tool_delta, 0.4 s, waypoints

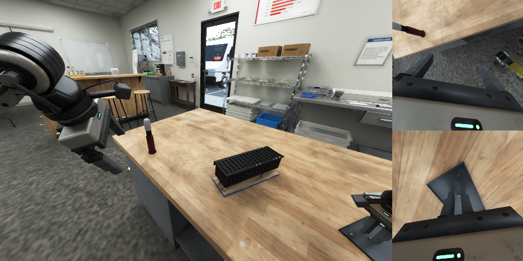R 519 452 205, 3 100 0, 0 0 100, 15. L -198 190 275, 11 91 41, 31 36 -88, 108. Base. Camera 479, 0 45 89, 100 0 0

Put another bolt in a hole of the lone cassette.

R499500511500500500497 B500500500
